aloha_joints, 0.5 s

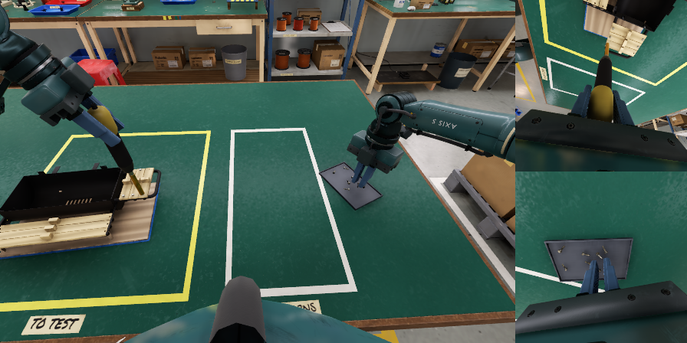R joints 80 43 -96 68 -86 77 77, 541 -298 31, -7 10 -99, -80 -60 0, 11. L joints 78 55 -61 93 102 -91 -42, 497 237 243, 7 -44 -90, 99 16 0, 35. Torso joints 343. Base. Camera 110 -5 514, 70 -4 -71, -6 -100 0
[1.368, 0.966, -1.063, 1.621, 1.788, -1.585, -0.737, 0.32, 1.391, 0.753, -1.667, 1.189, -1.492, 1.342, 1.351, 0.10, 0.343, 0.000, 0.000, 0.000]

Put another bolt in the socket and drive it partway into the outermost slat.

[1.359, 0.967, -1.065, 1.623, 1.783, -1.577, -0.741, 0.00, 1.390, 0.752, -1.667, 1.188, -1.492, 1.342, 1.351, 0.10, 0.343, 0.000, 0.000, 0.000]
